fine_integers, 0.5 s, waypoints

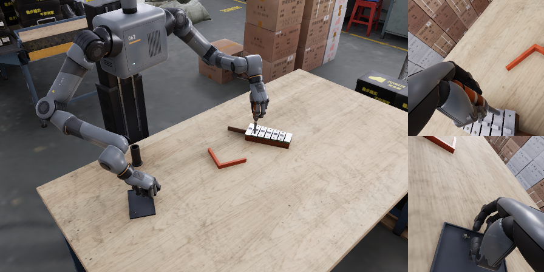R 460 -335 21, 1 3 -100, 81 58 2, 3, tips 17 33 107, 25 60 109, 6 44 75, -13 40 66. L 556 242 158, -2 2 -100, -86 50 3, 21, tips 17 -27 124, 25 -64 124, 6 -65 124, -14 -43 56. Base. Camera 1246 -891 991, -53 60 -59, 75 66 -1
46012,-33506,2063,-14311,-27942,-426,279,1729,3256,10729,2513,6008,10909,560,4360,7480,-1313,4042,6638,55637,24164,15829,15649,-27185,-422,2094,1696,-2694,12363,2508,-6403,12378,560,-6474,12440,-1357,-4289,5612,0,0,0

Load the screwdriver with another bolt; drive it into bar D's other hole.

45954,-33468,2050,-14318,-27944,-430,298,1769,3285,10807,2544,5941,10910,560,4347,7523,-1332,4041,6648,55601,24255,15919,15651,-27185,-450,634,2034,-5802,11159,2508,-5112,11999,560,-4788,11652,-1339,-4244,5618,-3,-1,-1
